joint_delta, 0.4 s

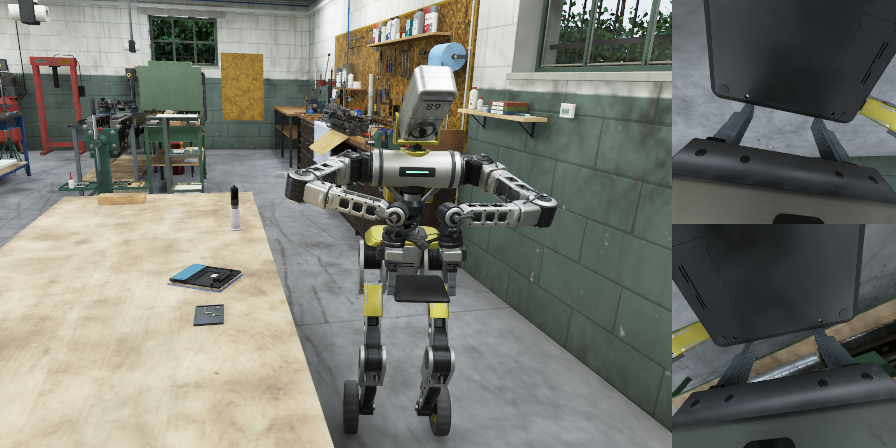R joints 87 32 -100 107 85 -82 -12, 397 -102 829, -2 -3 -100, 100 -4 -1, 80. L joints 76 24 -85 102 76 -96 -16, 404 66 833, 0 7 -100, -100 4 1, 80. Torso joints 353. Base. Camera 1753 -265 1395, -96 0 -28, 0 100 2

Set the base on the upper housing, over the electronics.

R501544499538499525529499 L505448495465508530482499 T502 B545496382
